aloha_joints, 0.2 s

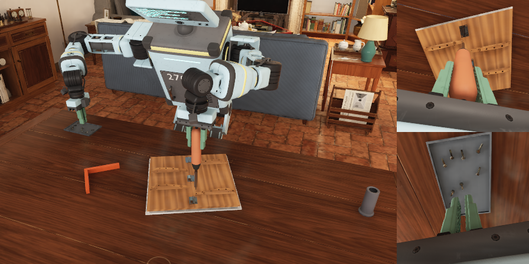R joints 98 90 -84 124 -96 75 121, 360 -427 51, 0 6 -100, -100 -6 0, 9. L joints 128 31 -88 66 -85 98 36, 632 239 225, 0 -1 -100, 0 -100 1, 32. Torso joints 371. Base. Camera 1484 552 784, -82 -29 -50, -34 94 1
[2.233, 0.533, -1.540, 1.156, -1.491, 1.713, 0.630, 0.29, 1.703, 1.574, -1.465, 2.160, -1.678, 1.311, 2.105, 0.08, 0.371, 0.000, 0.000, 0.000]

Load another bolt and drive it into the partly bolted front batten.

[2.226, 0.534, -1.541, 1.156, -1.495, 1.706, 0.630, 0.00, 1.693, 1.573, -1.471, 2.157, -1.691, 1.300, 2.109, 0.09, 0.371, 0.000, 0.000, 0.000]
